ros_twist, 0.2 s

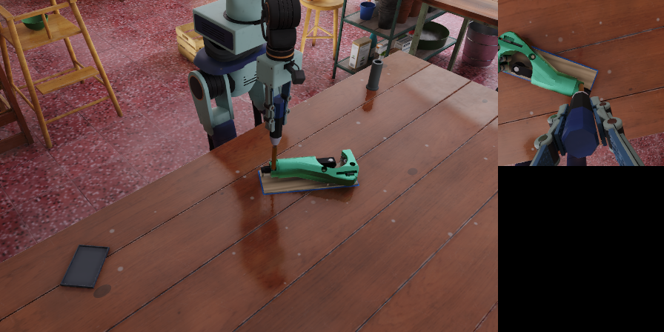R 413 -233 221, 0 0 -100, 3 -100 0, 31. Base. Camera 1040 -878 880, -55 49 -68, 66 75 0

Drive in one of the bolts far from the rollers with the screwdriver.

twist: {linear: {x: 0.002, y: -0.002, z: -0.006}, angular: {x: 0.00, y: 0.00, z: 0.00}}
gripper: {position: 0.000}
cmd_vel: {linear: {x: 0.000, y: 0.000}, angular: {z: 0.00}}
